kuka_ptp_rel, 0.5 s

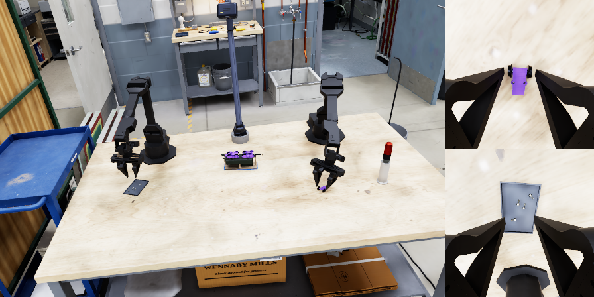R joints -16 -3 121 0 62 -1, 357 -553 83, -1 0 -100, -26 -97 0, 40. L joints 15 26 93 13 47 136, 529 306 26, 18 -22 -96, -78 -62 0, 43. Camera 1719 -132 1003, -85 1 -52, 7 99 -9

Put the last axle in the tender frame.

R: GRIP(40.0)
L: PTP_REL {A1 0.00, A2 0.00, A3 0.01, A4 0.01, A5 0.00, A6 -0.26}
L: GRIP(31.7)
